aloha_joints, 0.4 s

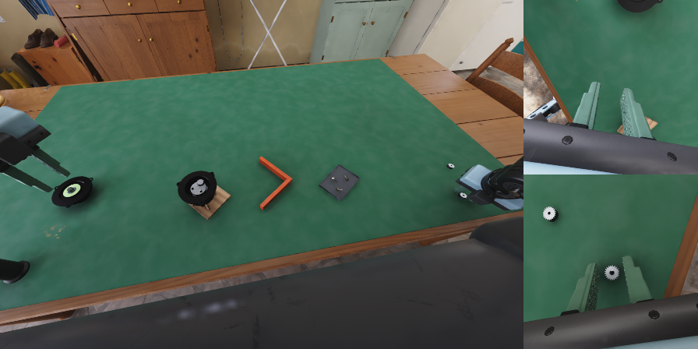R joints 110 102 -107 112 -132 59 87, 358 -649 20, 25 -43 -87, -87 -50 -1, 31. L joints 122 66 -80 110 -85 100 104, 469 353 196, 0 -1 -100, 87 -50 0, 27. Torso joints 364. Head -10 55. Camera 200 -13 495, 57 -10 -82, -17 -98 0
[2.129, 1.154, -1.402, 1.922, -1.483, 1.752, 1.822, 0.25, 1.927, 1.788, -1.862, 1.956, -2.300, 1.034, 1.522, 0.28, 0.364, -0.175, 0.959]

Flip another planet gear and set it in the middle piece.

[2.129, 1.154, -1.402, 1.922, -1.483, 1.752, 1.822, 0.25, 1.922, 1.783, -1.868, 1.953, -2.306, 1.027, 1.531, 0.28, 0.364, -0.174, 0.960]
